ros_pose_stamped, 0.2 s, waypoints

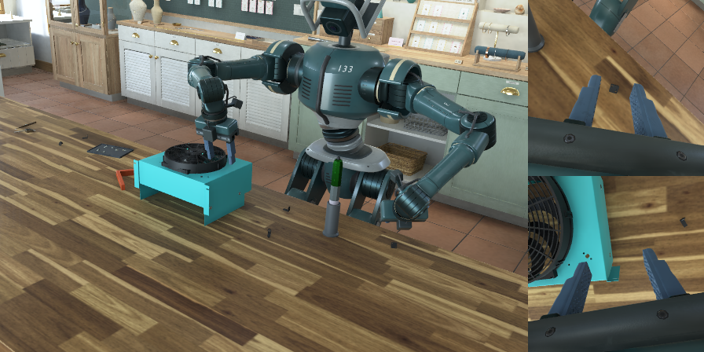R 500 -102 213, -26 -3 -97, -11 99 0, 60. L 337 370 116, -68 -40 -61, -55 83 7, 35. Base. Camera 1637 850 770, -76 -53 -38, -59 80 5
right_pose: {position: {x: 0.4999, y: -0.1022, z: 0.2125}, orientation: {x: 0.055, y: -0.990, z: 0.006, w: 0.130}}
right_gripper: {position: 0.0604}
left_pose: {position: {x: 0.3372, y: 0.3701, z: 0.1155}, orientation: {x: 0.275, y: -0.854, z: 0.098, w: 0.430}}
left_gripper: {position: 0.0350}
base: {forward: 0.0000, left: 0.0000, turn_left: 0.000}

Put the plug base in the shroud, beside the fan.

right_pose: {position: {x: 0.5004, y: -0.1023, z: 0.2140}, orientation: {x: 0.054, y: -0.990, z: 0.006, w: 0.130}}
left_pose: {position: {x: 0.3369, y: 0.3783, z: 0.0708}, orientation: {x: 0.248, y: -0.858, z: 0.112, w: 0.435}}
left_gripper: {position: 0.0365}
base: {forward: 0.0001, left: 0.0000, turn_left: 0.000}
